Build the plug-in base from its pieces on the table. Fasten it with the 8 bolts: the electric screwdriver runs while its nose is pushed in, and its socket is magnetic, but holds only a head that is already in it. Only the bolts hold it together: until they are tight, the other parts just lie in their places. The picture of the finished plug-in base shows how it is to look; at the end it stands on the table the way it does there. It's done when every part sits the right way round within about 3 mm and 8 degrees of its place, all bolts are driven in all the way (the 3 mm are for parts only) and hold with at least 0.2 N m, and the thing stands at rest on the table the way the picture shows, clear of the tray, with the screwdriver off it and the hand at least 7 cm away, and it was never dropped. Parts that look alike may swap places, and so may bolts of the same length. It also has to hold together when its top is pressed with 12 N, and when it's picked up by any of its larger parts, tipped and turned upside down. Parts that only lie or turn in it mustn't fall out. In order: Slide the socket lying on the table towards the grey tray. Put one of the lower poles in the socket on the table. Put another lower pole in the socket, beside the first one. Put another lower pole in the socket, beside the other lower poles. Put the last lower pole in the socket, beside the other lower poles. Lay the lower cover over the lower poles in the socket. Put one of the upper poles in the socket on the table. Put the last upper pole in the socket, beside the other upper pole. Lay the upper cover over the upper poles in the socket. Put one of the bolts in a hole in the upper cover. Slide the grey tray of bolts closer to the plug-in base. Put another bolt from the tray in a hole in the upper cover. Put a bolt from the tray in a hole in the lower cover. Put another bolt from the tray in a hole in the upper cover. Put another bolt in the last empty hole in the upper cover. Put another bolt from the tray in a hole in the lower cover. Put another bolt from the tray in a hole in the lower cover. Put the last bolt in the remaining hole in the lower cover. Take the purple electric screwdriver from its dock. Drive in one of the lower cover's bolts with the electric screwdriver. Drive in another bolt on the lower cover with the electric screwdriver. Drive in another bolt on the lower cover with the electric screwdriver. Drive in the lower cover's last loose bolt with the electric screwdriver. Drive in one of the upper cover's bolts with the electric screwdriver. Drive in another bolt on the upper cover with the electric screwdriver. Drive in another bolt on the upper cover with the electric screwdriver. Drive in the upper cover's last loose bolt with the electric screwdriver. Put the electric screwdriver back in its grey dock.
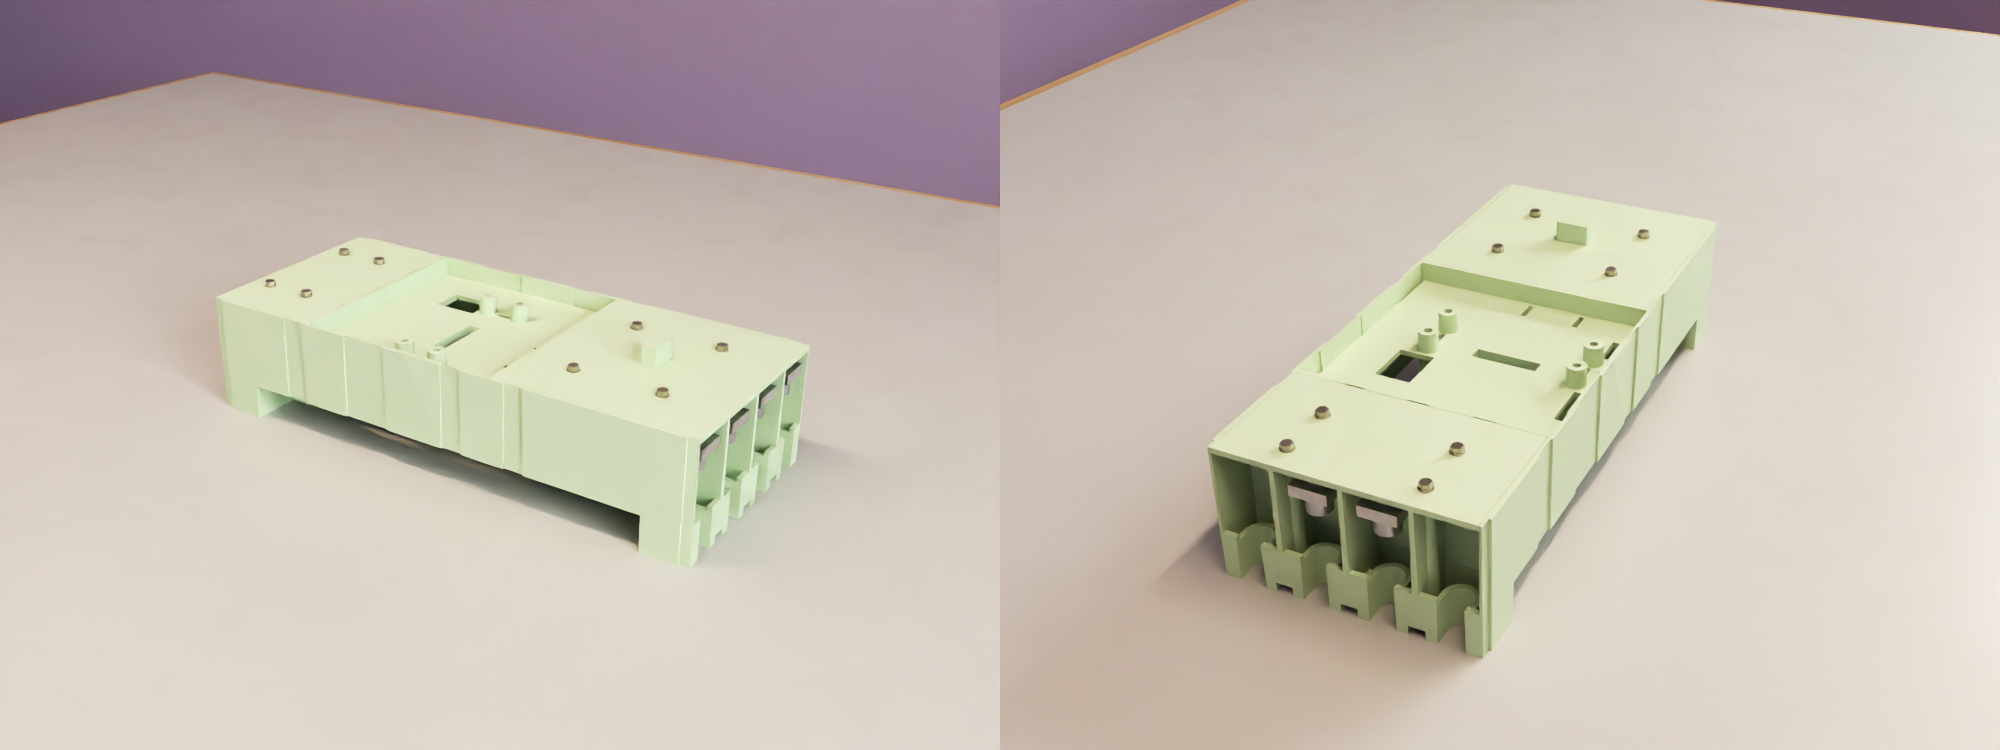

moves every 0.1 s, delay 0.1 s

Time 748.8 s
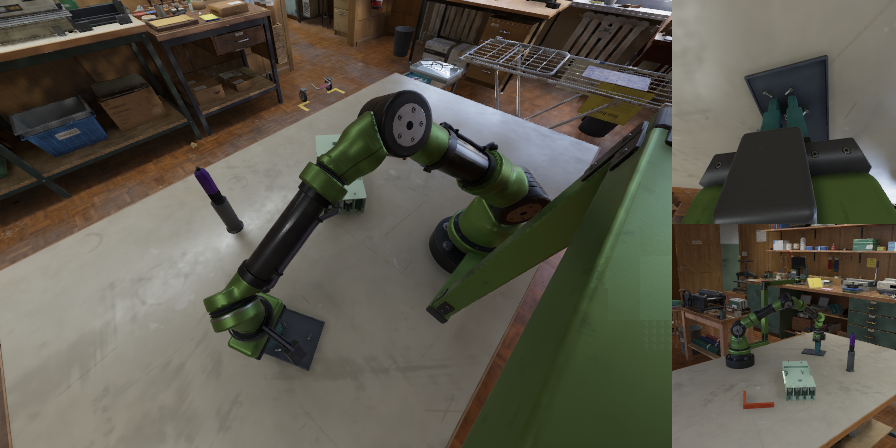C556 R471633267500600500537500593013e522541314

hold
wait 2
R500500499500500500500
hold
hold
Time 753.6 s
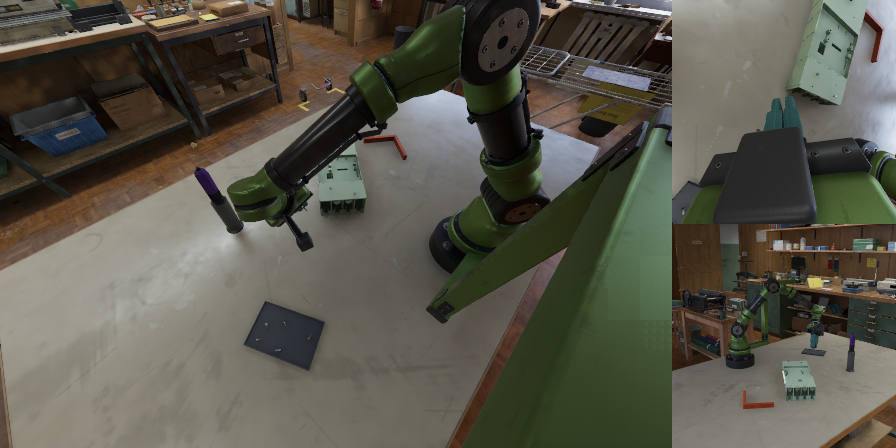C556 R484602336512576564574450545006e541519318

R507493543513511505500
R506494543513510505500
R506495543512510506500
R506496542512510506500
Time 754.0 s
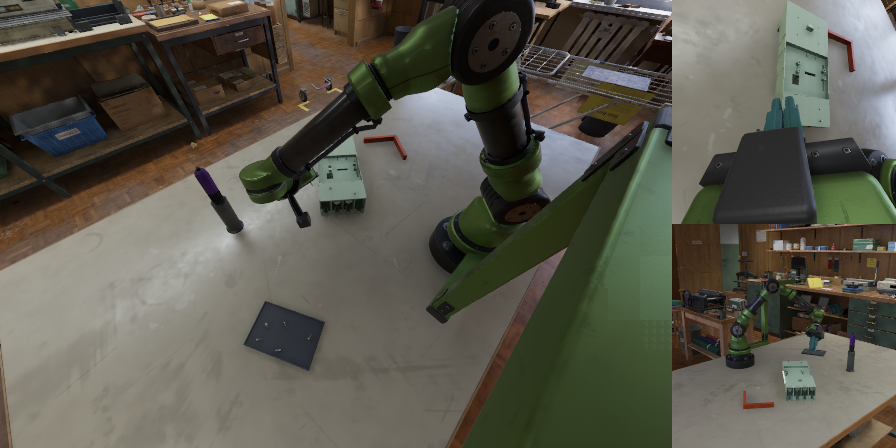C556 R487599355518563575583449523006e541519320

R505496540512510506500
R505497540512510507500
R505499541512510508500
R505500541512510508500e490510513
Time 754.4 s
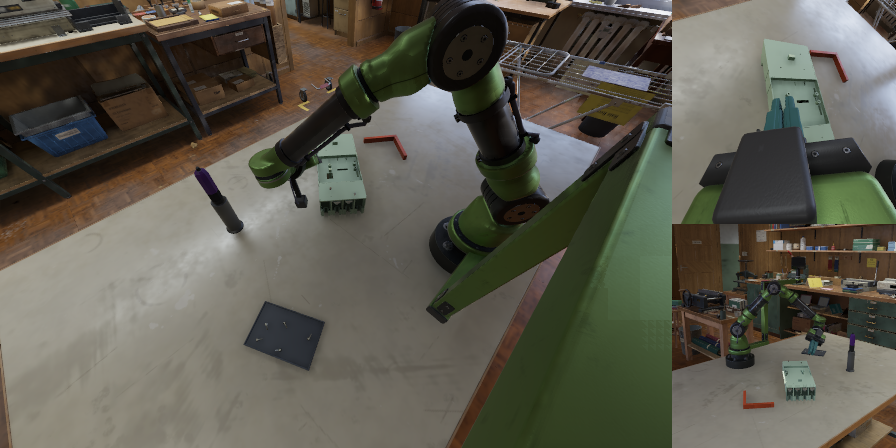C556 R489598373525551582590456500006e538522323

R506500541512510508500
R506501542513510508500
R505502542513509509500
R506504541512508509500
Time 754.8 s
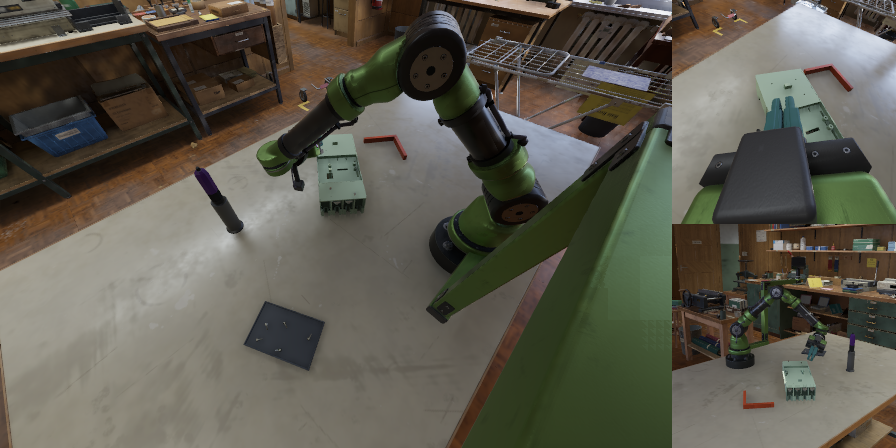C556 R491598392533539586593470479006e533527328

R507506540512507509500
R506508540512507509500
R506509540512507508500
R506511534510505507500
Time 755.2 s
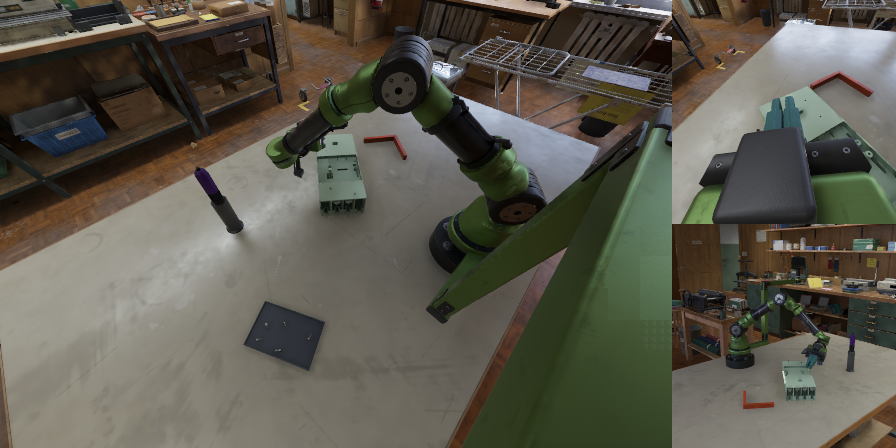C556 R494601410538528588592488464006e528534334

R504514524508503505500
R502517513505502503500
R500517505
R499512501
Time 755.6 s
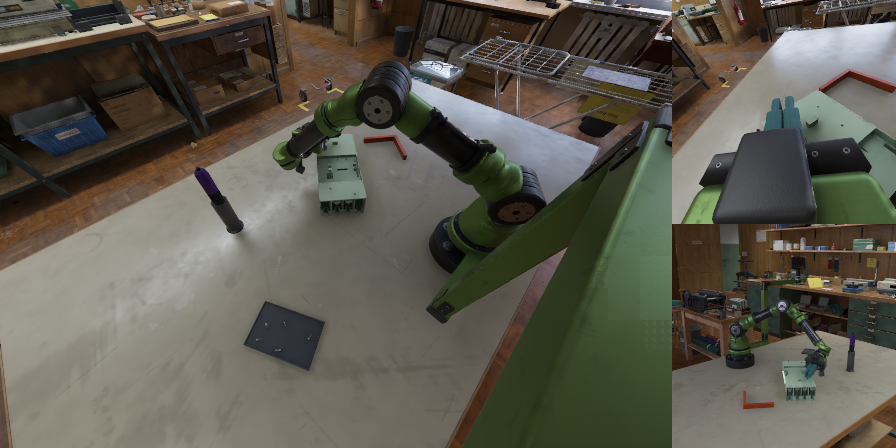C556 R496607419541521589591498458006e523543339

R499507500
R500504499
hold
hold
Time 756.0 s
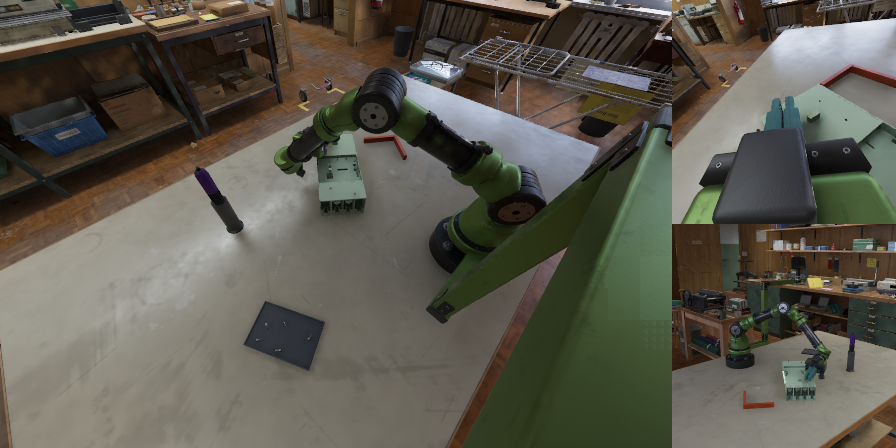C556 R496610419541521589591498458006e522546340

R499500500
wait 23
R501501500
R501503500
R501503500
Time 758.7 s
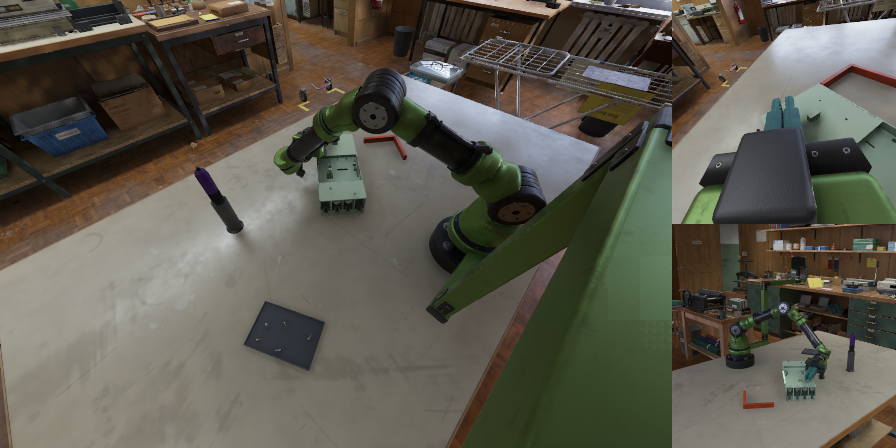C556 R496611419541521589591498459006e522546340

R500503499
R500504499
R500500500
hold
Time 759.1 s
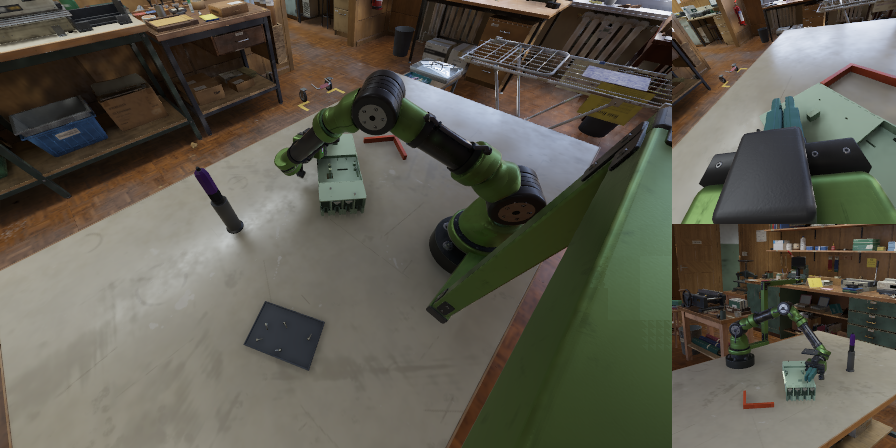C556 R496611419541520589591498458006e522547340

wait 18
R500500499
R500499499
R500500499
R500501500
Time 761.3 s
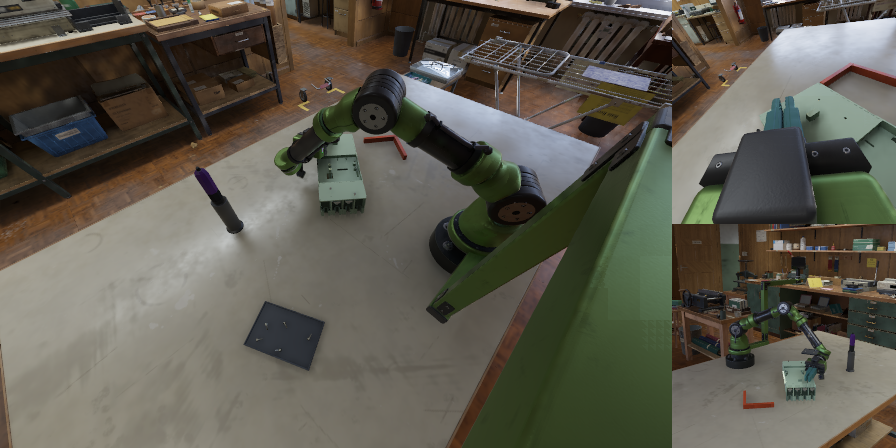C556 R496611419541521589591498459006e522546339

hold
R500501500
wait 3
R500501501
R499501501
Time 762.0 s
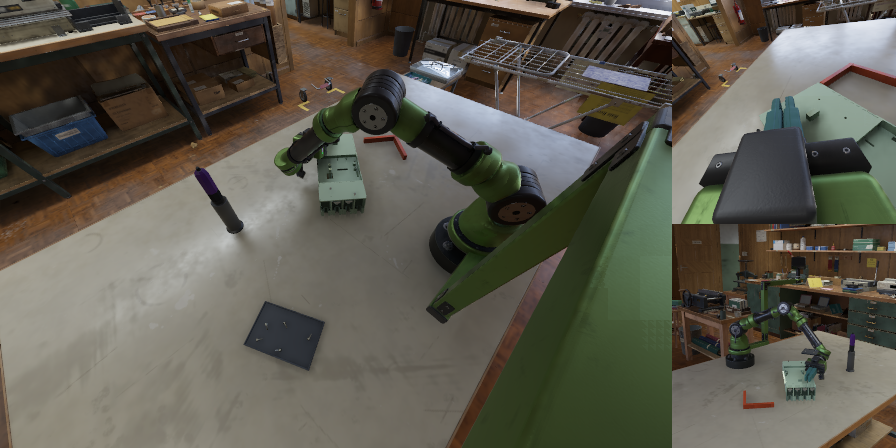C556 R496611419541521589591498458006e522546339

R499501500
R499500499
R500499498
hold
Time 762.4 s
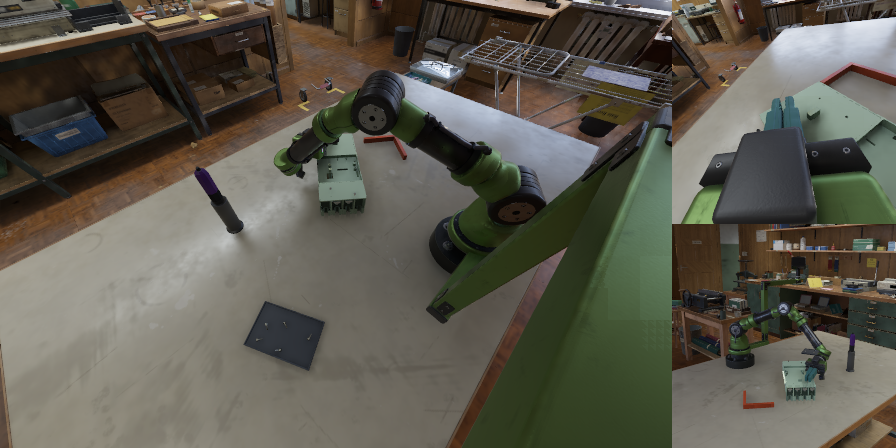C556 R495611419541521589591498458006e522547339

R501500499
R501502500
hold
R500502500
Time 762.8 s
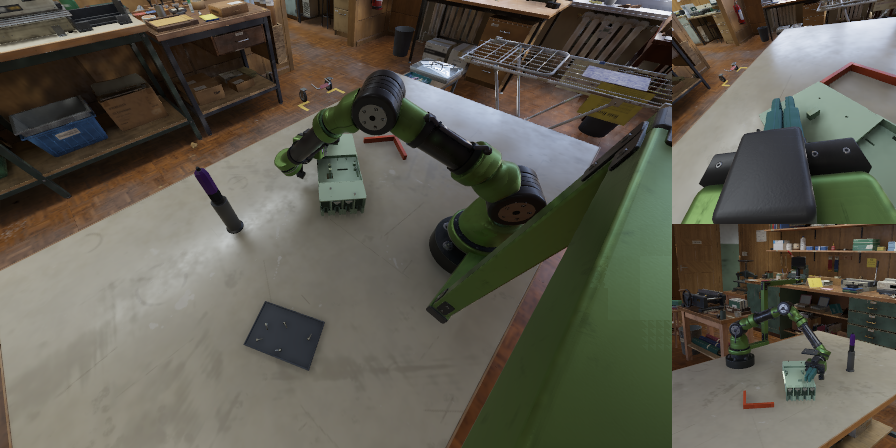C556 R496612418541521589591498459006e522547339

R500502500
R500503500
hold
hold
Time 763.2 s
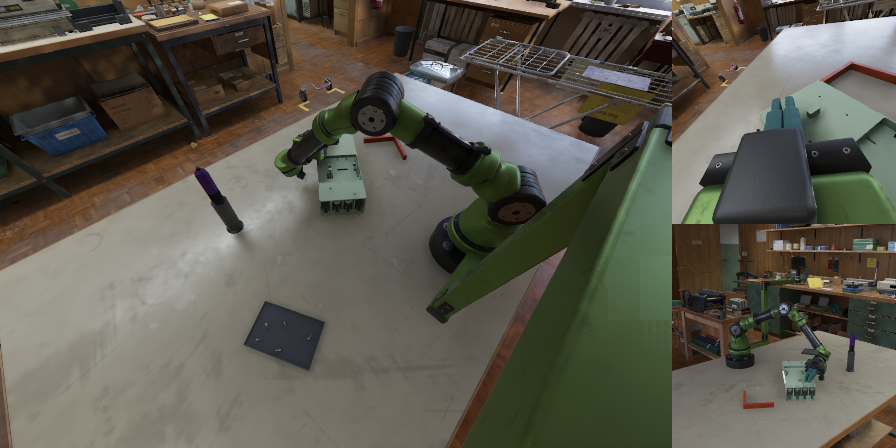C556 R495612419541521589591498459006e522547340

R500501500
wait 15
R501501500499500500514
R501501500499500500507
hold
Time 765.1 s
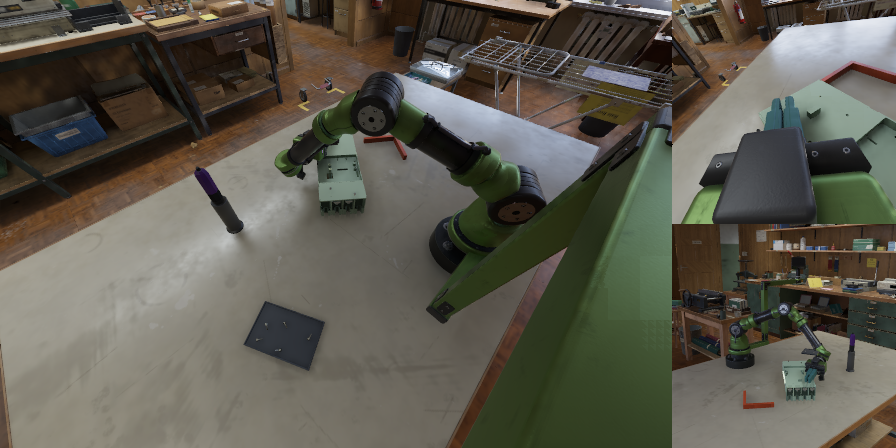C556 R495612419541521589591498459006e522547340

hold
R499499500
R498498499
R498495497
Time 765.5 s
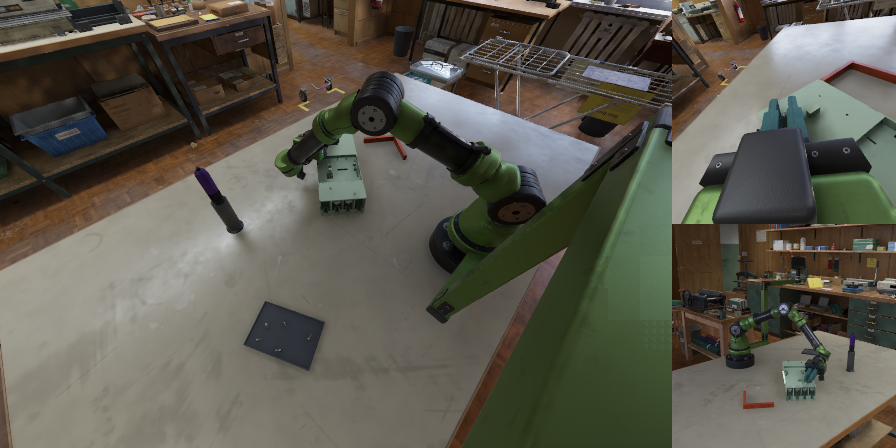C556 R495613419541522589591497459013e522547340

R498490495
R498487494
R498488495
R498491497
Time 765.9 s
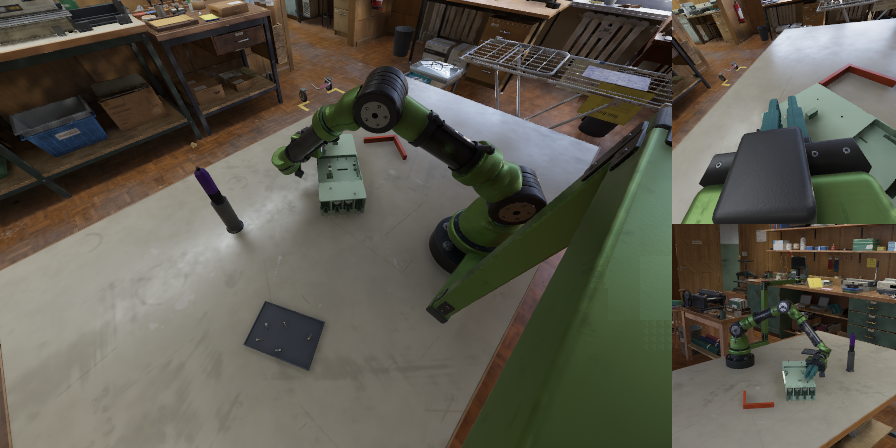C556 R495608416541522589591498459013e522545338

hold
hold
hold
hold
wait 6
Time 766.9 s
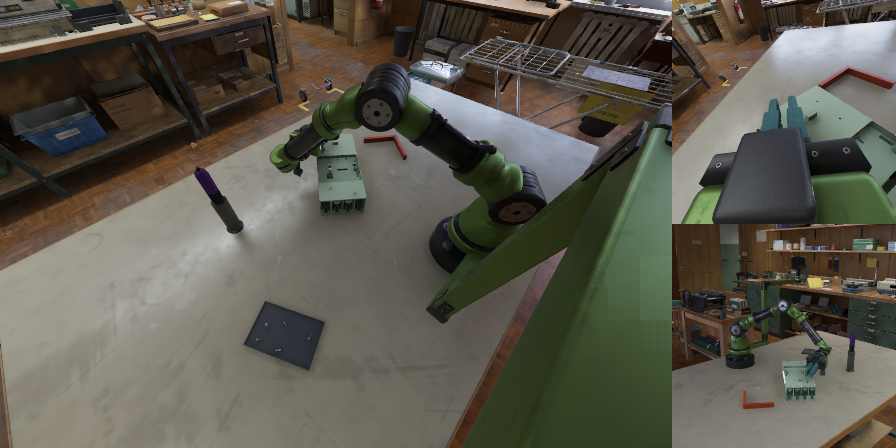C556 R494607416541522589591498459013e523544337

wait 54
R500500499
R498498493498501501500
R496495485495502502500
R493492474490502502500
R490491464486503503500
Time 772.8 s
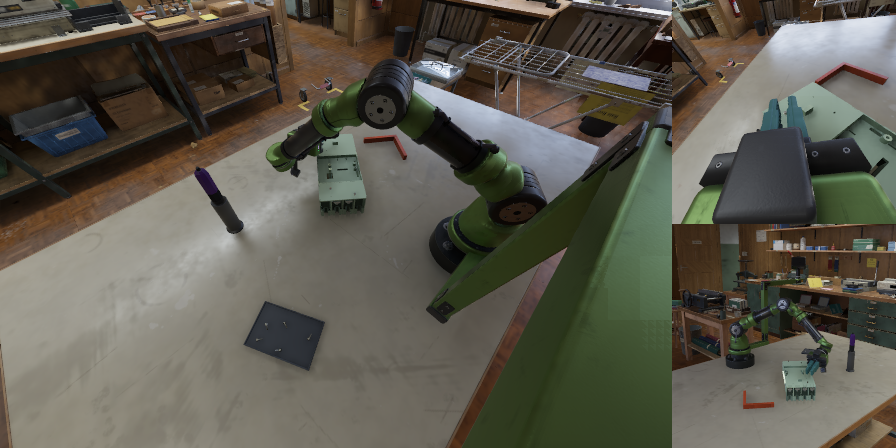C556 R493605411542527587590497457013e524542336

R490492457484504503500
R490493453483504503500
R491494451483504503500
R491494450483504503500
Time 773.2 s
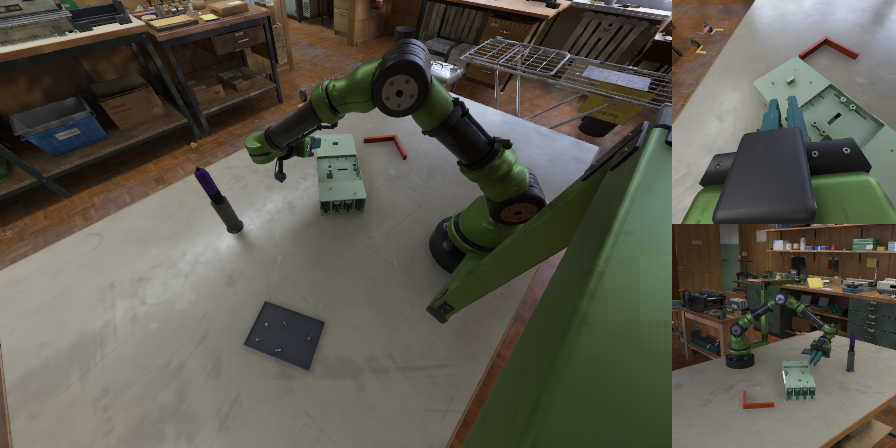C556 R489602392544549575588490454013e527535332

R492496450483504504500
R493499449483504504500
R494500449484504504500e505493497
R495499448485504505500
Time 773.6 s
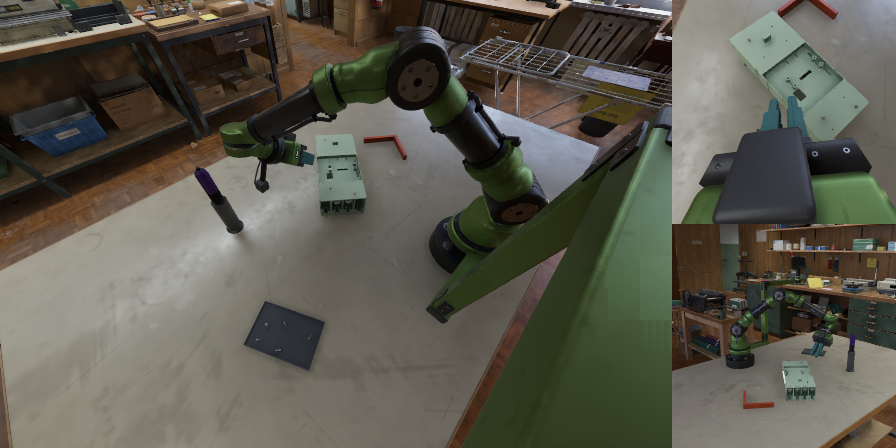C556 R485601370545569557586483453013e530530328

R496499448485504505500
R496501447486503505500
R497503447486502506500
R499505448487502506500
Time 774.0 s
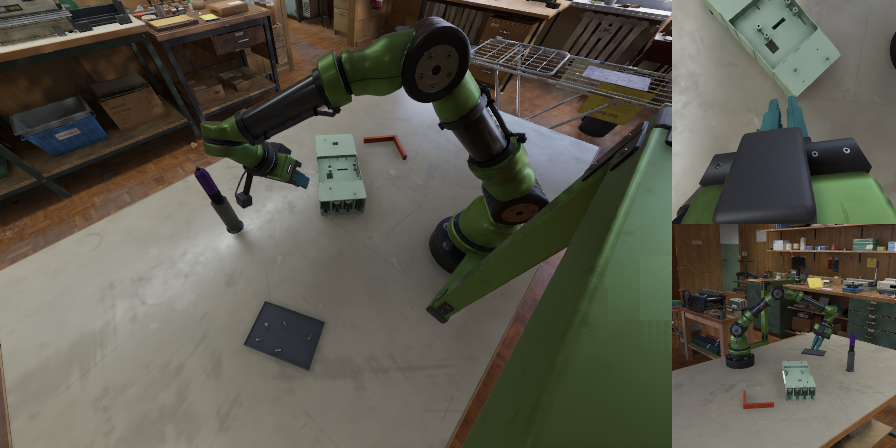C556 R483601346541583539586480453013e533527326

R500506449488502506500
R500507449488502507500
R501508451489502508500
R502510452490502508500
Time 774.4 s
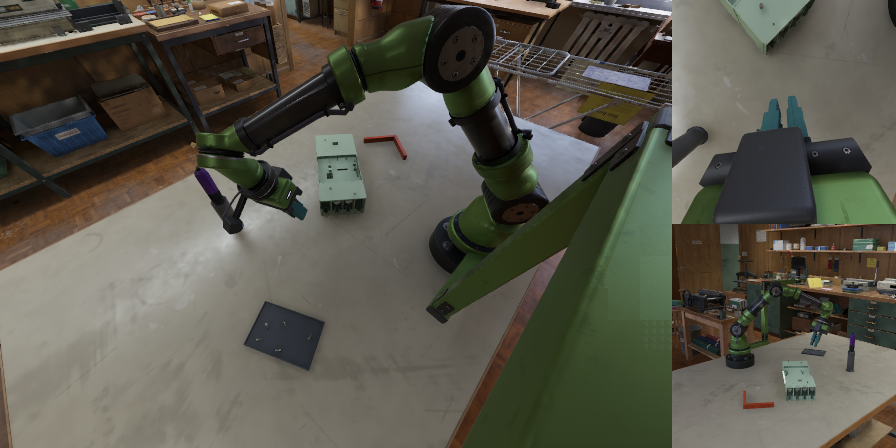C556 R483603324533592522587480454013e536524324

R504511451490501509500e508492499
R505511451490501509500
R505512452491501509500
R505513452492501510500
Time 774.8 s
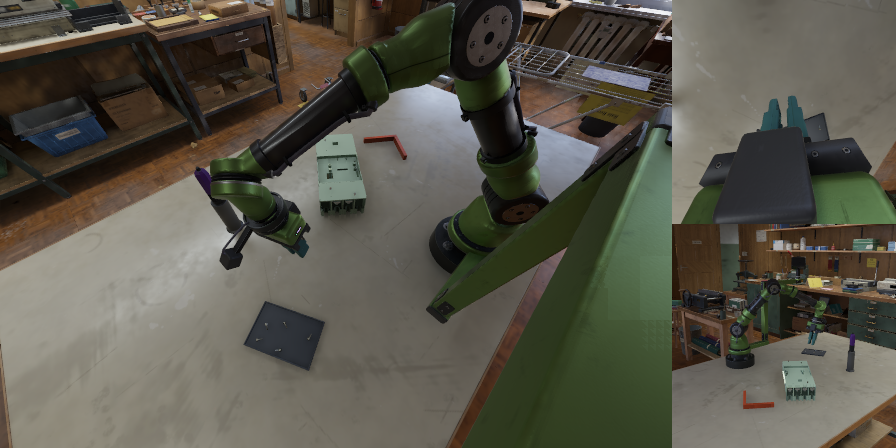C556 R485608302521598507588485455013e540520323

R507514453492501510500
R508515454492501510500
R509518455493501511500
R509521457494501510500
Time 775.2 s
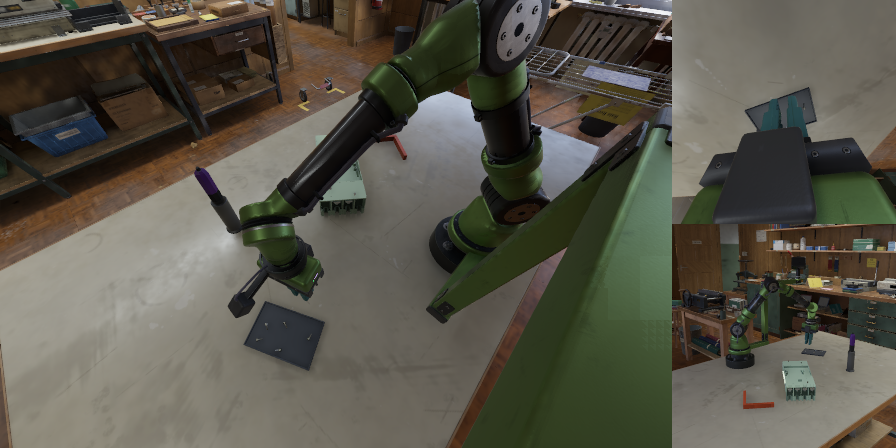C556 R488615281506600496589493455013e542518319

R507523466495500508500
R505523478496500506500
R503518489
R502512496
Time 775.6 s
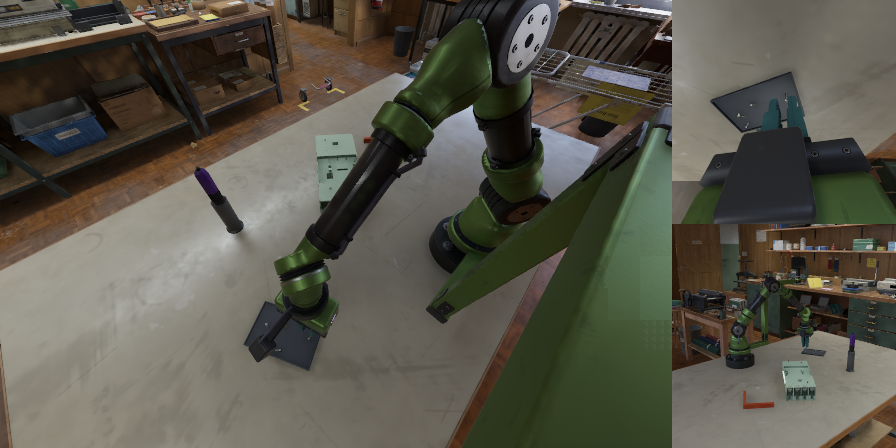C556 R491625268495599489589500455013e542519314

R500506500
hold
R500500500
R500500500
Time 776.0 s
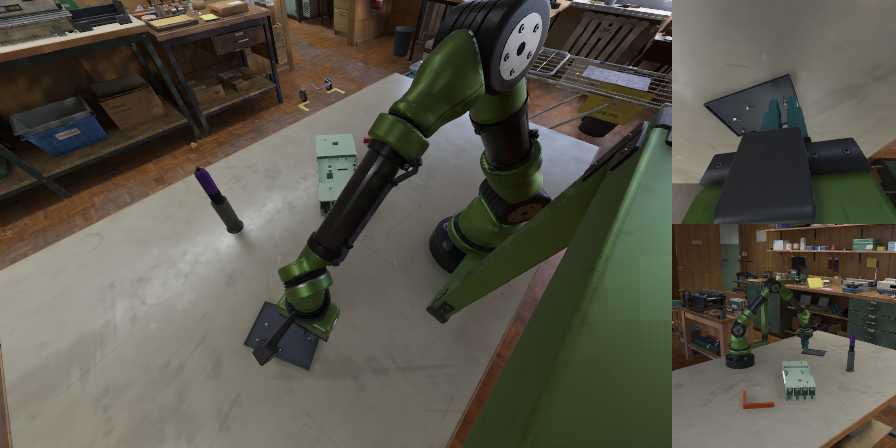C556 R492627268495599489589500455013e540520313

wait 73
R500500500500500500497
R500500500501500500500
R500500500503500499500
R500501500505500498507
R500501500507500497500
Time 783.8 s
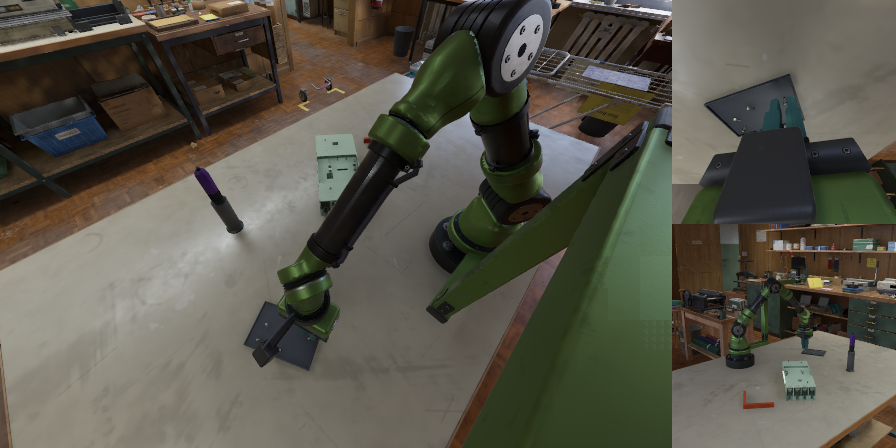C556 R492627268495599491589500455010e540520312

R500500500506500497500
R499500500504500498500
hold
hold
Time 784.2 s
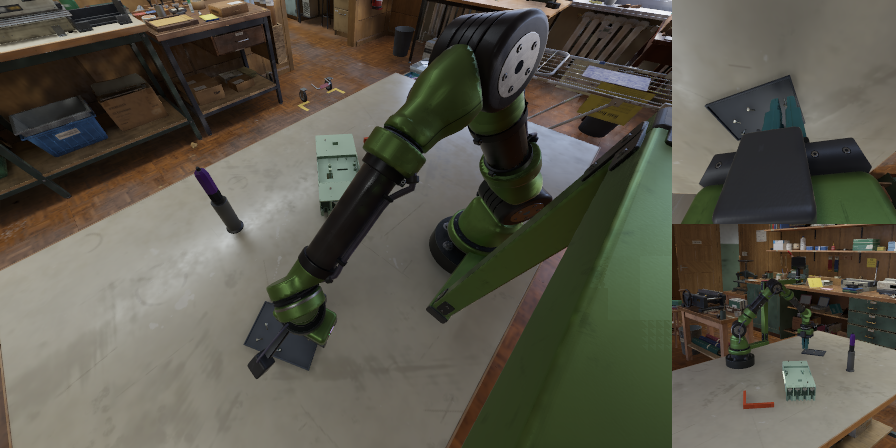C556 R491627268499600499589500455010e539522308

hold
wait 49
R500501499
R499502497
R497504493
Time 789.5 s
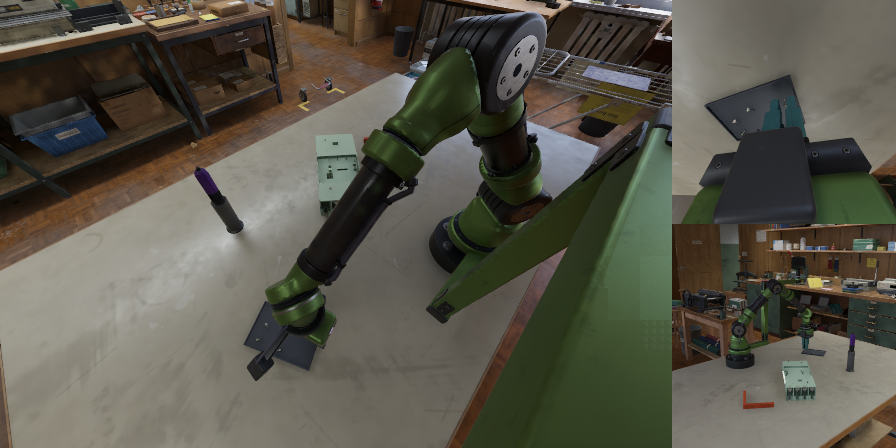C556 R491627268499600500589500455010e539522308

R495507489e489510497
R494508489
R496509492e489511500
R498509495500500500500
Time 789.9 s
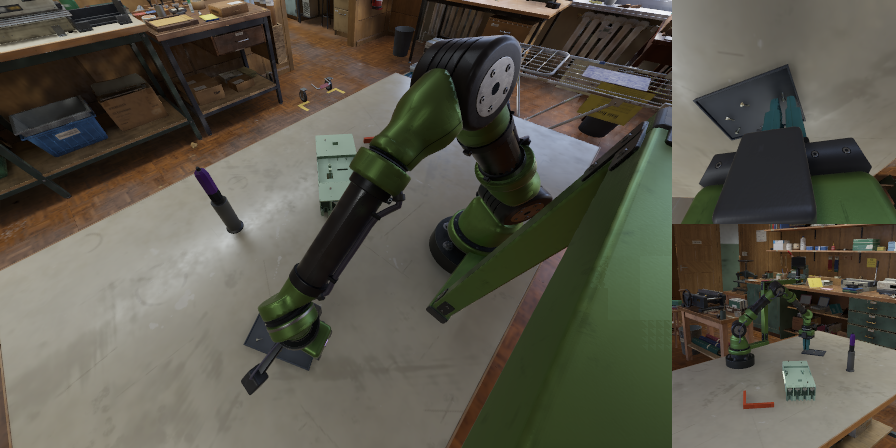C556 R489630264499600500589500455010e535526306

R499507498
R499505500
R500503500
hold
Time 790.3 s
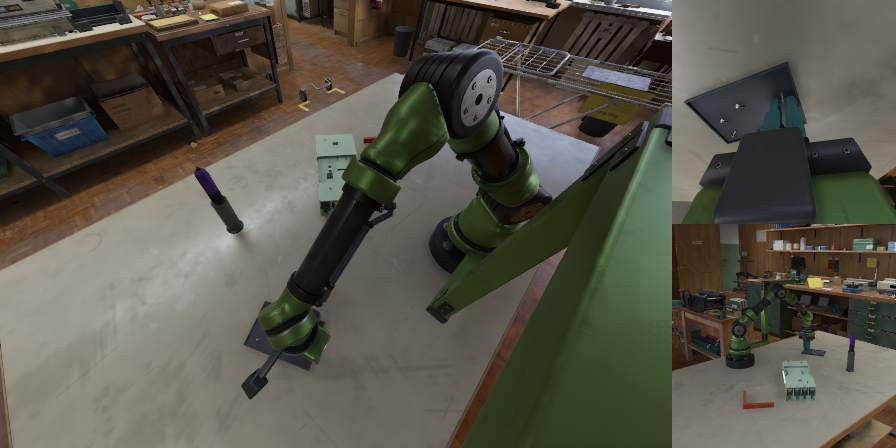C556 R489633263500600500589500455010e533528306

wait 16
R500500500500500500490
hold
hold
hold
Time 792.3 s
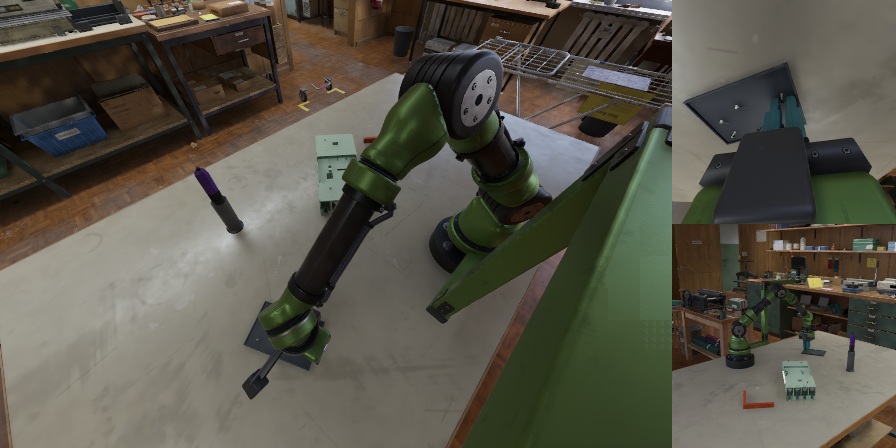C556 R489633263500600500589500455008e533528306

hold
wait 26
R500496501
R500490502
R500482506499501501500
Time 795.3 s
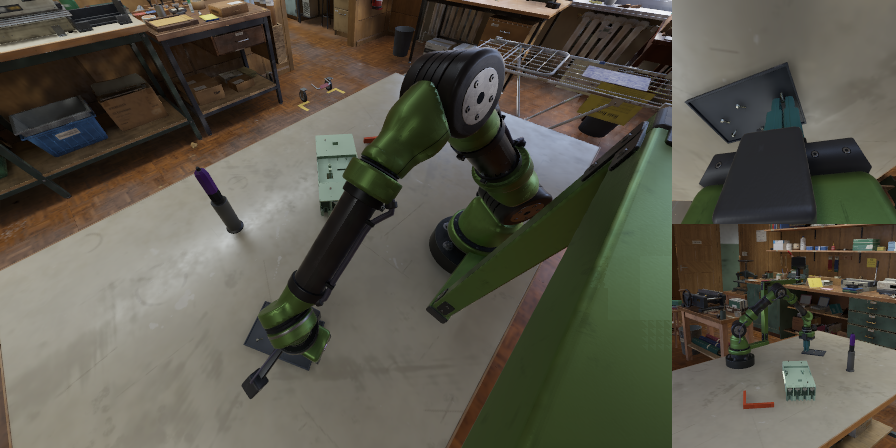C556 R489632263500600500589500455006e533528306

R500475512498501502500
R500468520496502503500
R499465527495503505500
R499466532494503506500
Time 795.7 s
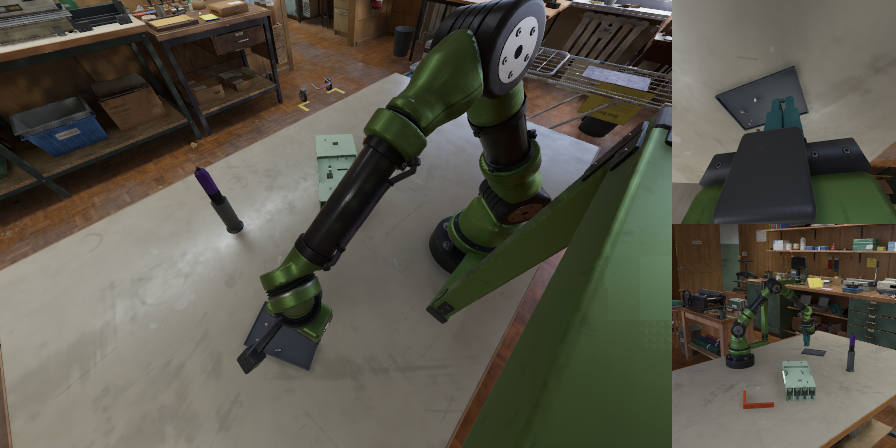C556 R489620270495600495588502452006e540521312

R500468535494503506500
R500470536494504506500
R501472536493504506500
R502475536492503507500
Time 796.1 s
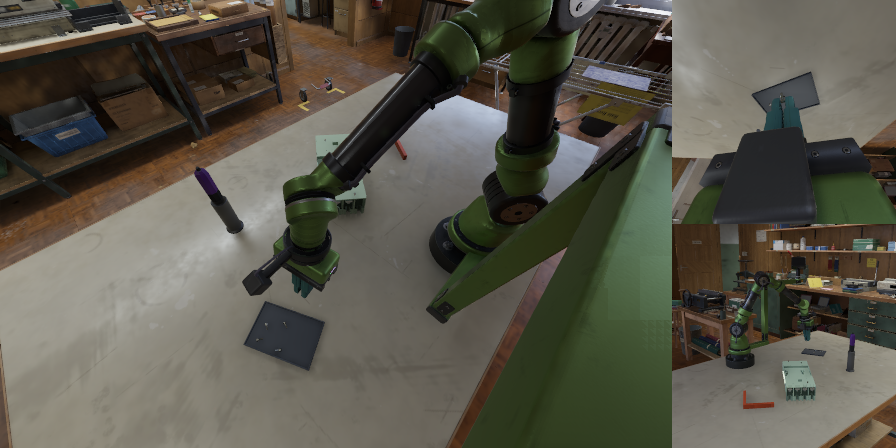C556 R489606285485598486585506447006e555510322

R503476537491503507500
R505477539491504508500
R507479541490504508500
R509481541489504509500
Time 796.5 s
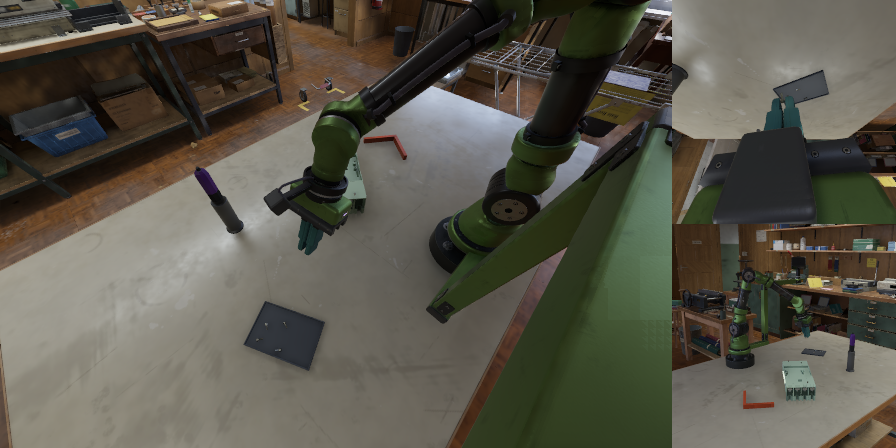C556 R491596302472593474581508442006e572505325

R511484540488503509500
R512488539488503509500
R512492538487503510500
R513497538487502510500
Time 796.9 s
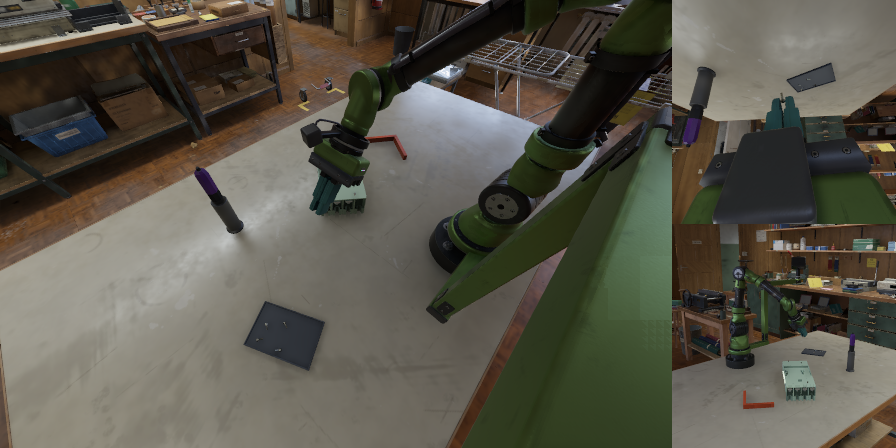C556 R496589320458582460576508435006e583503321

R514500537486502510500
R515503535486502510500
R515506533486502510500
R515509532486501510500
